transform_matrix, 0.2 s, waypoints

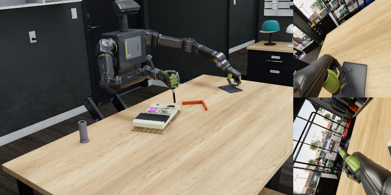R 738 -314 266, 82 55 14, 56 -77 -31, 0, tips 65 95 80, 22 33 70, 5 28 64, -11 27 63, -28 40 72. L 716 327 21, 6 -3 -100, -96 -27 -5, 0, tips 18 -39 106, 19 -52 108, 7 -44 67, -10 -41 60, -21 -40 54. Base. Camera 1712 -1724 731, -62 71 -32, 76 64 -6
right matrix: 0.061 0.565 0.823 0.738 -0.335 -0.765 0.550 -0.314 0.940 -0.309 0.143 0.266; gripper: 0.000; thumb: 0.065 0.095 0.080; index: 0.022 0.033 0.070; middle: 0.005 0.028 0.064; ring: -0.011 0.027 0.063; little: -0.028 0.040 0.072
left matrix: 0.267 -0.962 0.056 0.716 -0.963 -0.269 -0.029 0.327 0.043 -0.046 -0.998 0.021; gripper: 0.000; thumb: 0.018 -0.039 0.106; index: 0.019 -0.052 0.108; middle: 0.007 -0.044 0.067; ring: -0.010 -0.041 0.060; little: -0.021 -0.040 0.054
base: 0.000 0.000 0.000

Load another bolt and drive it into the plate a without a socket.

right matrix: 0.074 0.568 0.820 0.738 -0.341 -0.758 0.556 -0.313 0.937 -0.321 0.138 0.268; thumb: 0.064 0.096 0.080; index: 0.022 0.036 0.065; middle: 0.005 0.033 0.058; ring: -0.011 0.030 0.059; little: -0.028 0.040 0.071
left matrix: 0.267 -0.962 0.065 0.715 -0.962 -0.269 -0.037 0.324 0.053 -0.053 -0.997 0.021; gripper: 0.001; thumb: 0.017 -0.041 0.105; index: 0.019 -0.050 0.106; ring: -0.010 -0.041 0.061
